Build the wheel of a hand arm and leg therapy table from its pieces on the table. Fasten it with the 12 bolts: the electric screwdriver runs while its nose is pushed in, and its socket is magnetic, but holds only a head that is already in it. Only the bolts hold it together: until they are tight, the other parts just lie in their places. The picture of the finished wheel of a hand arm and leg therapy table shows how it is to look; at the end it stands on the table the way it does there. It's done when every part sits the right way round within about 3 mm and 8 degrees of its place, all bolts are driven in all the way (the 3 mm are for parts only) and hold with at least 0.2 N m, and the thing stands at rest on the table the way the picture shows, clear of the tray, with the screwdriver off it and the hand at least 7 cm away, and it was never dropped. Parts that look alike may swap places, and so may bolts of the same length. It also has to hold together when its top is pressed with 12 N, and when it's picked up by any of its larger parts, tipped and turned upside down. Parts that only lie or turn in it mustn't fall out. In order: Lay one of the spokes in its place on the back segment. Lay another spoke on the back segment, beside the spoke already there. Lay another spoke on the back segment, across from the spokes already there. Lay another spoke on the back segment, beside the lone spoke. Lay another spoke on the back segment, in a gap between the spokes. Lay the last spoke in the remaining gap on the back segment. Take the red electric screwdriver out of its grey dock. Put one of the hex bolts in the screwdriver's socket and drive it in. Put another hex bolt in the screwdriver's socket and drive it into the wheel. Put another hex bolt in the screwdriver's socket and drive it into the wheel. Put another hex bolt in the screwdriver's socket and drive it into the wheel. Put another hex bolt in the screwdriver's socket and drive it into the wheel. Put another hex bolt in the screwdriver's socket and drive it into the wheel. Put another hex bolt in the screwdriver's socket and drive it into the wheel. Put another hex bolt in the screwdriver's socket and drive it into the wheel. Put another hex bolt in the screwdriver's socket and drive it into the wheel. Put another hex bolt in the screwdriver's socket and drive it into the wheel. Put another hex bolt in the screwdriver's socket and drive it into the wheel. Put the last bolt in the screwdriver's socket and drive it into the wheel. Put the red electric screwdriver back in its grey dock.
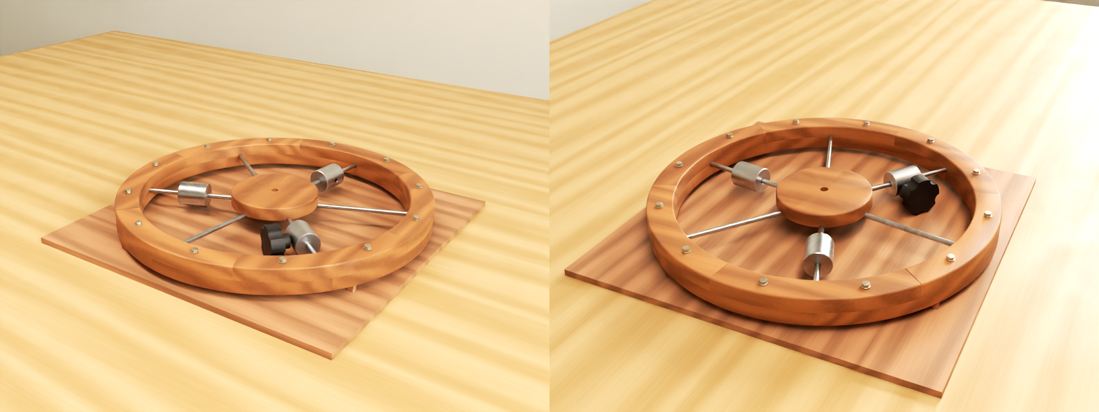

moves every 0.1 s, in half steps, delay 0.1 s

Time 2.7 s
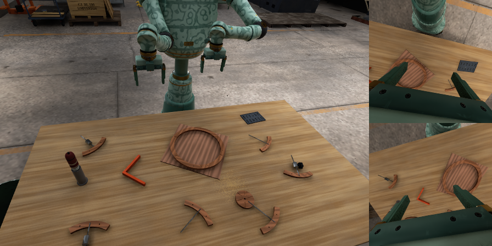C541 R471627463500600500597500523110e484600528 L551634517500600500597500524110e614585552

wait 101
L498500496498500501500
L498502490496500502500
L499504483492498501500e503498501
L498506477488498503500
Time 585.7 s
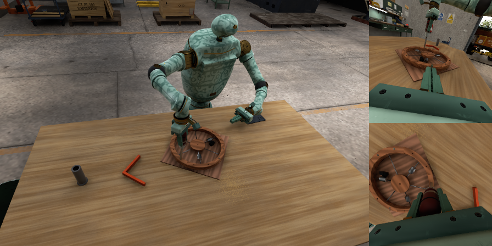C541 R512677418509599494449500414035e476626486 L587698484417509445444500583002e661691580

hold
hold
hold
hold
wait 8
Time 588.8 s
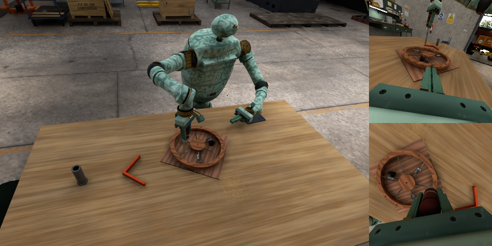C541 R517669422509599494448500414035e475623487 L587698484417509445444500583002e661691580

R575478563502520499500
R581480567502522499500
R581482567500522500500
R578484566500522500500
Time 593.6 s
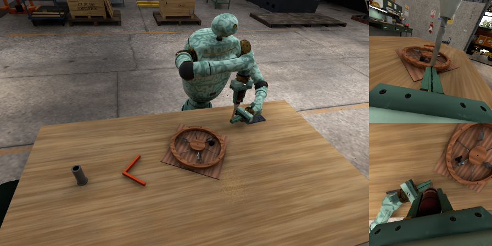C541 R588661483503599490406500465035e515616480 L587698484417509445444500583002e661691581

R500500504500480500500
R502500504500474500500
R502498504500472500500 L500496500498500501500
R502498504502472499500
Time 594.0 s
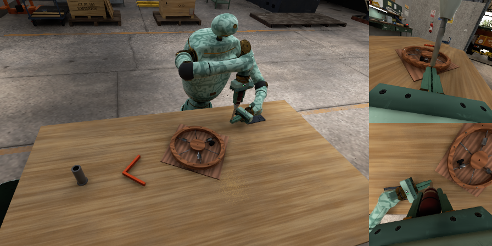C541 R588662483504599491411499454035e515616480 L587699484417509445444500583002e661691581

R499498503502472499500 L498496501
R498500501502472499500
R496498502502472499500
R496498502500472500500
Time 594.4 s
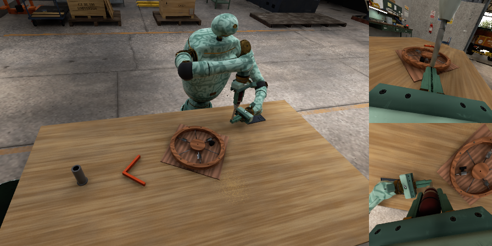C541 R589662483506599492423500436035e514615480 L587698484417508445444500583002e660691581

R498498501500472500500
R501498502500472500500
R502498504500472500500 L501498502
R502498504500472500500
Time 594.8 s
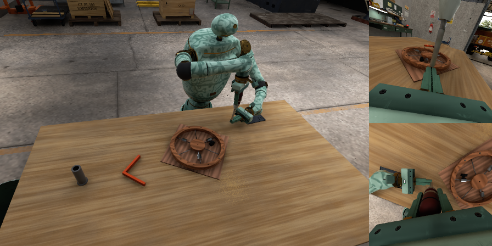C541 R588662483508599494439500421035e512615480 L587698483417508445444500583001e660691581

R499498503500472500500
R499498503500472500500
R499498503500472500500
R499498503500472500500
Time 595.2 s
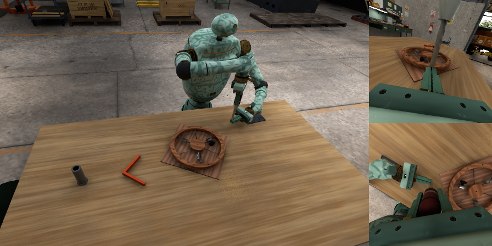C541 R589662483510599496457500410035e512615480 L587698484417509445444500583002e660691581

R499498503500472500500
R499498503500472500500
R499496503500472500500
R499498503500472500500
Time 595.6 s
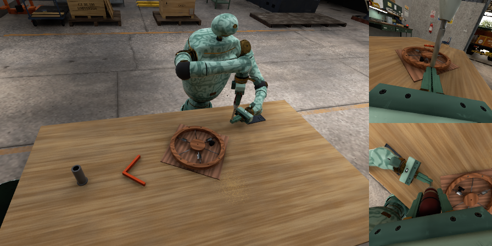C541 R589662484511599498480500402035e511615480 L587698484417509445444500583001e660691581

R499498503500472500500
R499498503501472502500
R499498503501472502500
R499500503500476500500
